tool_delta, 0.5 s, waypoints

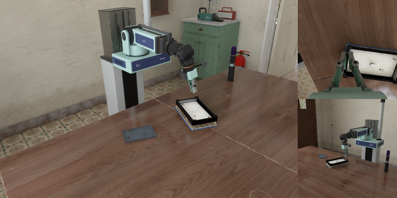R 221 558 1217, 25 96 11, 41 0 -91, 6. Base. Camera 658, -2 44 90, 100 5 0

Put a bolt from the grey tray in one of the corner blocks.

R492501522500500500499
